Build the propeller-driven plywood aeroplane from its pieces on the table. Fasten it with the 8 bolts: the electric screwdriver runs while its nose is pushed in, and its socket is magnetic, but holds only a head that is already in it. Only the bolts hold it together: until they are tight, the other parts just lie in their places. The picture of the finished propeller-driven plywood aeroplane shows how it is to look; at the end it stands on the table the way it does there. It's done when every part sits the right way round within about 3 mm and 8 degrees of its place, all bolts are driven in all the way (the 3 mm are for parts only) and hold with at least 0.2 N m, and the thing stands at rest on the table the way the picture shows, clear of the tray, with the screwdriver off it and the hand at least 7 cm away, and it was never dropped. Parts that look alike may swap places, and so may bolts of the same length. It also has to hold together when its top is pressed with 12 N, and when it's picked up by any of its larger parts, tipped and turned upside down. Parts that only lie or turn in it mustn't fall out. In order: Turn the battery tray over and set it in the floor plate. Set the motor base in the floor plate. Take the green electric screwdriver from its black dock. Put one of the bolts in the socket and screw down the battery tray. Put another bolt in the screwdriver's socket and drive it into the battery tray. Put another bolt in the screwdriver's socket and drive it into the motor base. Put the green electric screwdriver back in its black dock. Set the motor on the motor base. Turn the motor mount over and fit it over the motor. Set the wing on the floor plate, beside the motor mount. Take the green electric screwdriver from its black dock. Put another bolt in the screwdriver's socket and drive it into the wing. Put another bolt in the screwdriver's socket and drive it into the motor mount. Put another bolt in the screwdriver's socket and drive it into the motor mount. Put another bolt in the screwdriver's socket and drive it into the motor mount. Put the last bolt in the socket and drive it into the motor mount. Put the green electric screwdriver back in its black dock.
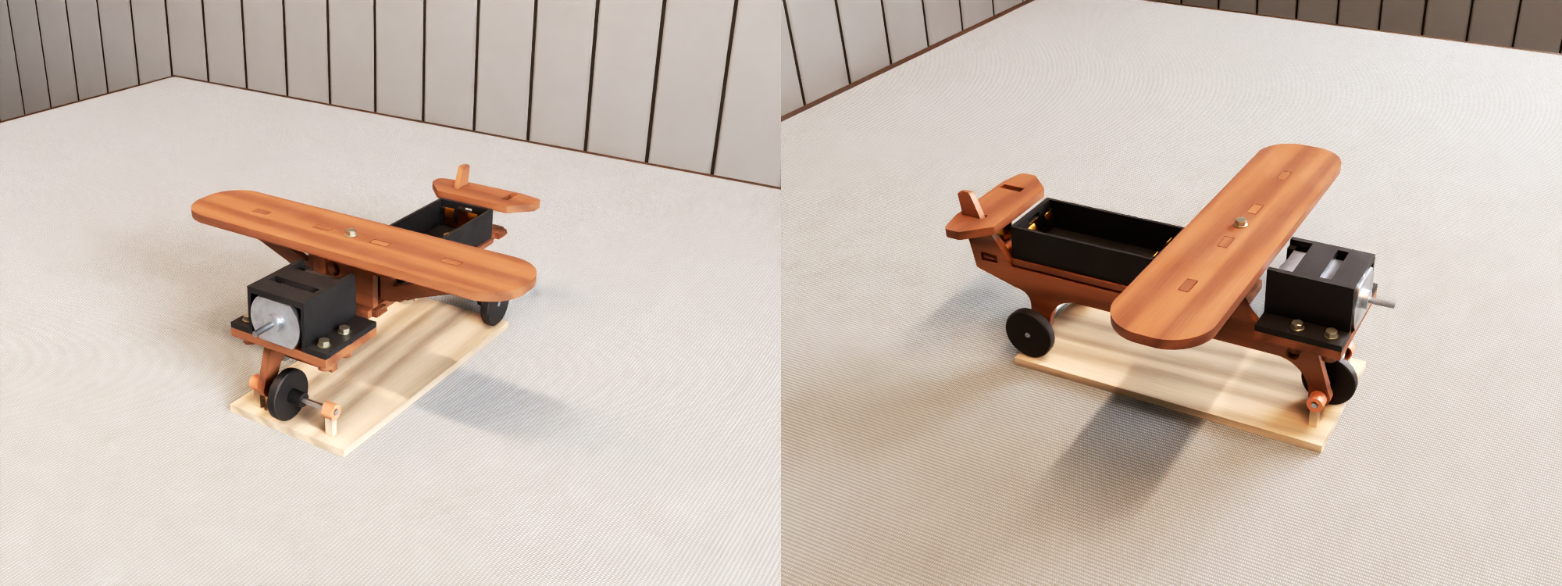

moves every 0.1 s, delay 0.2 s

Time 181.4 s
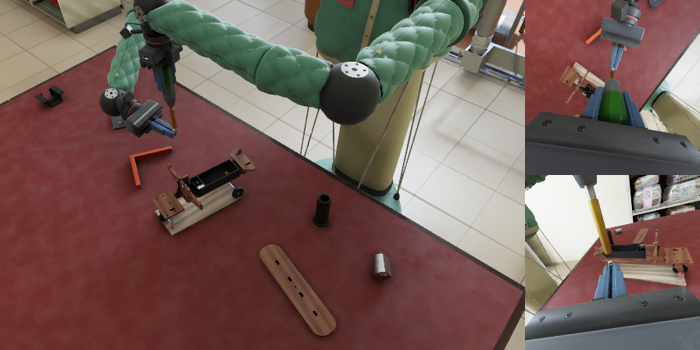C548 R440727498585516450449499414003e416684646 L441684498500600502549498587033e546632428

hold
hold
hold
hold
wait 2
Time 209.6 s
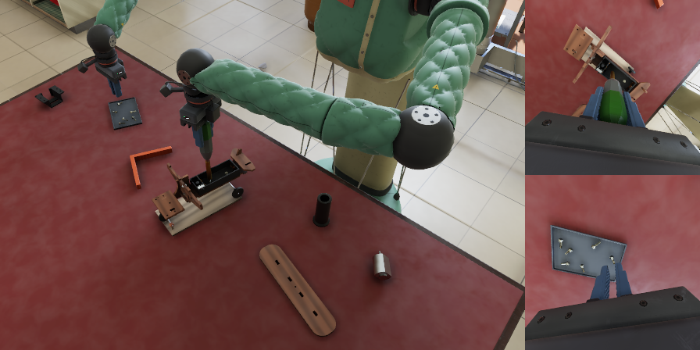C548 R376752575498600501426497567012e425649684 L466704468500600501549499587033e578643409

R501512500500496500500
R501512500500496500500
R501510501500497500500
R501507501
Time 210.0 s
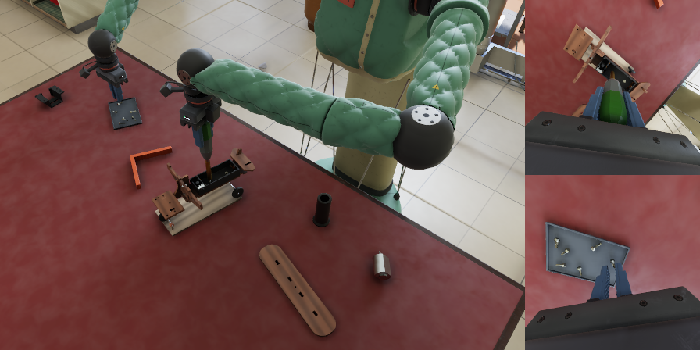C548 R376757575498600501422498563012e425651683 L466704467500600501549499587033e578643409

R501504501500499501500
R501501500
R502499500
hold
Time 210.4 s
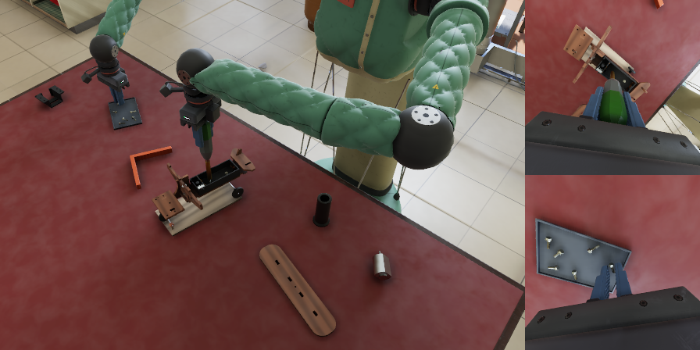C548 R375761575498600501420497561012e424652682 L466704468500600501549499587033e578643409

R501498500500500500496
hold
hold
hold
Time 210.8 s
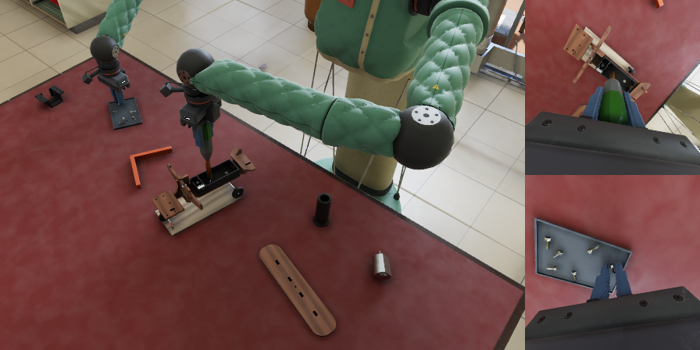C548 R376762575498600501420497560010e424652682 L466704468500600501549499587033e578643409

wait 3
R501498499
R501498498
R501498497
R501498497
R502499497
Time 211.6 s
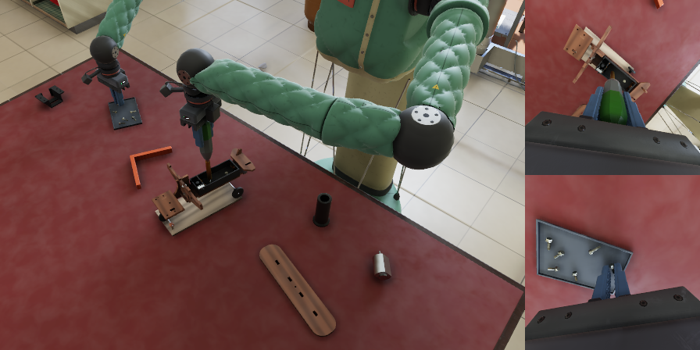C548 R376762575498600501420497560009e424653681 L466704468500600501549499587033e578643409

R502499498500500500504
hold
hold
R501498500
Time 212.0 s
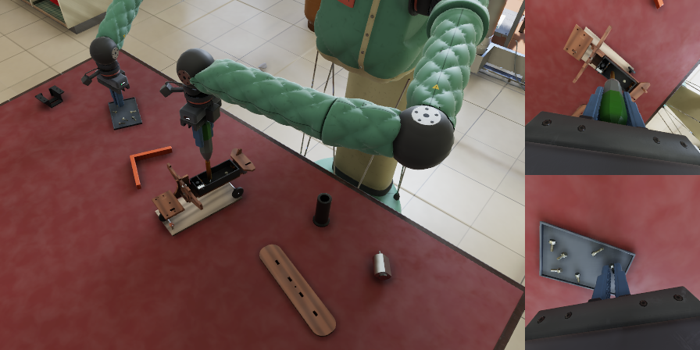C548 R376762574498600501420497560013e424653680 L466704468500600501549499587033e578643409

hold
R502498501
R503499503
R504499504
R504499504
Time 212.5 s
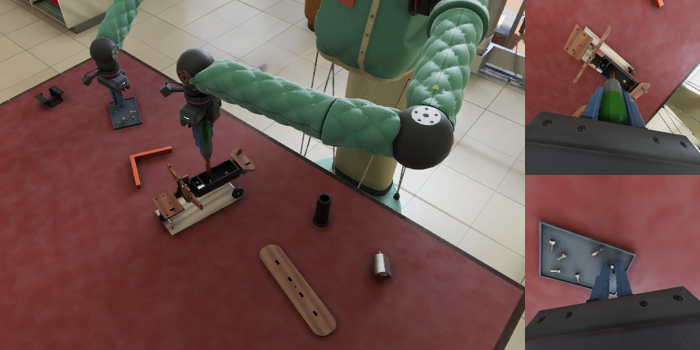C548 R376762574498600501420497560013e424653680 L466704468500600501549499587033e578643409

R503500502
R503500500
R502500500
R502499501
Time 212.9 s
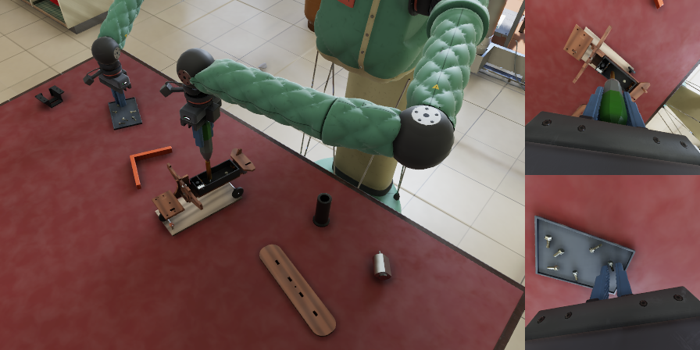C548 R377763575498600501420497560013e424653681 L466704468500600501549499587033e578643409

R502499501500500500487
hold
hold
hold
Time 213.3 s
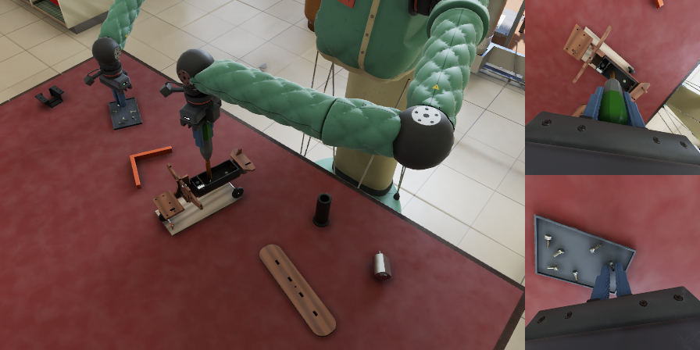C548 R377763575498600501420498560003e424653681 L466704467500600501549499587033e578643409

hold
hold
hold
hold
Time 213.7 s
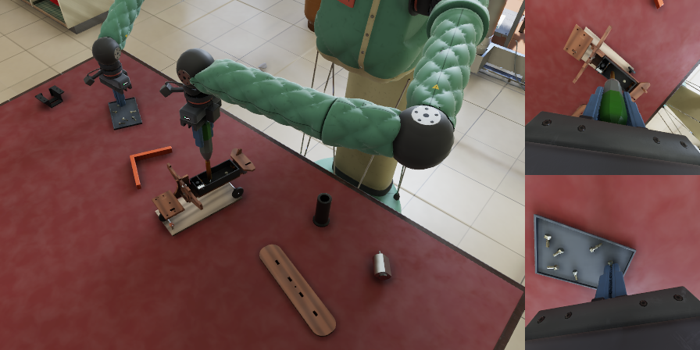C548 R377763575498600501420498560002e424653681 L466704468500600501549499587033e578643409

hold
hold
hold
hold
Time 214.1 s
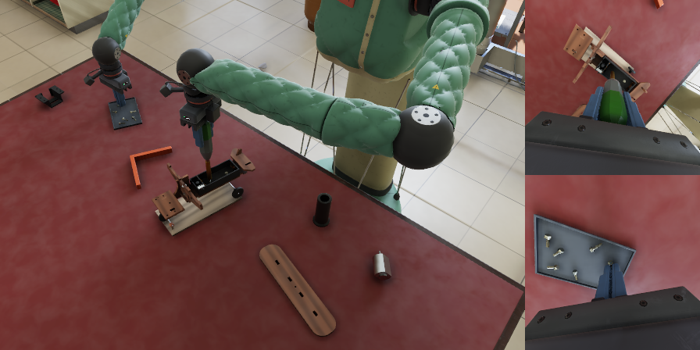C548 R377763575498600501420498560002e424653681 L466704468500600501549499587033e578643409

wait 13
R501498500
R501496500 L501498501
R501493499 L501499501
R503487496499499500500 L501501500
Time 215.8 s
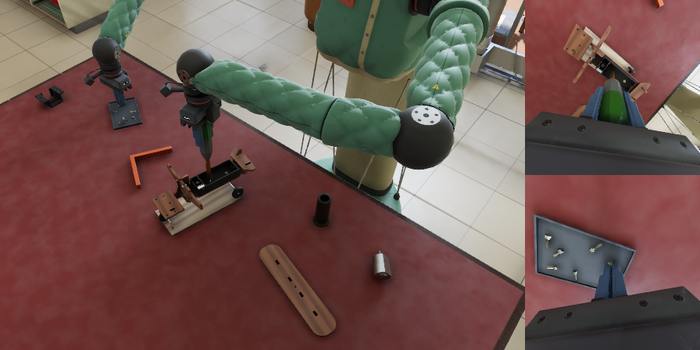C548 R377763575498600502420498560003e424653681 L466704468500600501549499587033e578643409

R506482492499497499500 L502502500
R511482484498493496500 L502502500
R516484474496489494500 L502502500
R521488467495486493500 L502501501
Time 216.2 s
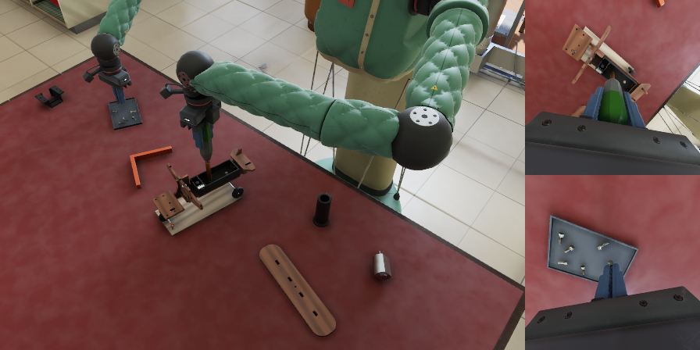C548 R379757572500600500418500557003e424652682 L466706468501600501549499587033e577643409

R524490463494484492500e488509475 L502502501
R525489461493483491500 L501502500
R523487462493483492500 L501502500
R523487462492483493500 L502502500
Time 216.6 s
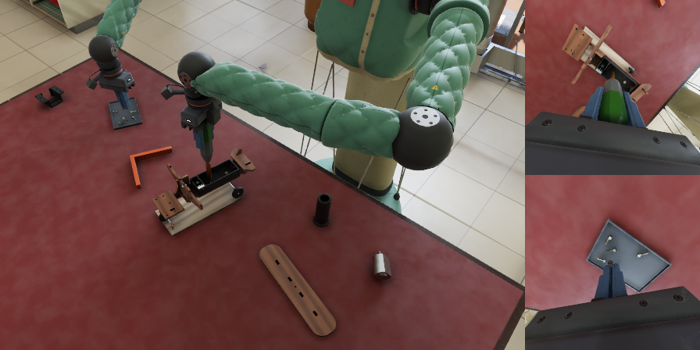C548 R388753557512599493408513537003e421654676 L466706468500600501549499587033e577644409

R524486461491484493500 L502501500
R524486463491485493500 L502502500
R523486464490484493500e490511473
R523486462489484493500 L501502500
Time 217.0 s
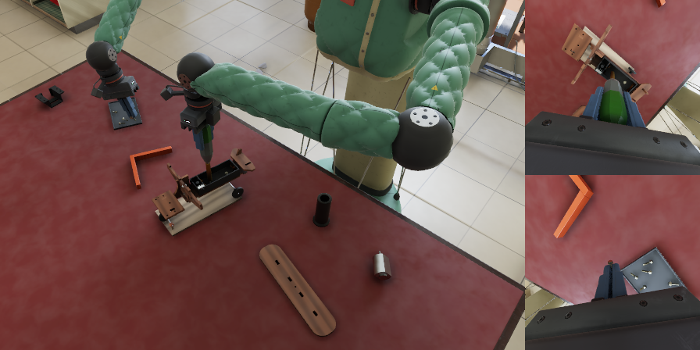C548 R398748540526596486404527511003e418658667 L466707468500600501549499587033e577644409

R523487461489485494500 L501502500
R525488461488485494500 L502502500
R525487462488485494500
R526487463487486495500 L502502501
